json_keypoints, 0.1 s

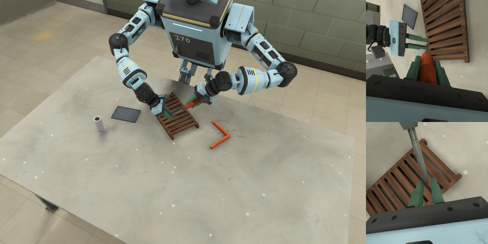R 504 63 84, -24 52 -82, 91 42 0, 18. L 459 163 181, 30 -64 -71, -29 65 -71, 29. Base. Camera 1301 524 1118, -58 -28 -76, -43 90 0
{"right": {"points": [532.5, 1.0, 183.0, 487.0, 55.0, 84.1, 521.4, 70.8, 84.2]}, "left": {"points": [422.7, 239.6, 265.6, 451.9, 179.0, 163.2, 466.2, 147.1, 198.1]}, "base": [0.0, 0.0, 0.000]}

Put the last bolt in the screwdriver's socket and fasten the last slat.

{"right": {"points": [532.6, 0.5, 182.5, 487.0, 54.5, 83.7, 521.4, 70.3, 83.7]}, "left": {"points": [422.3, 240.6, 266.2, 455.8, 170.3, 174.3, 461.7, 157.3, 188.6]}}
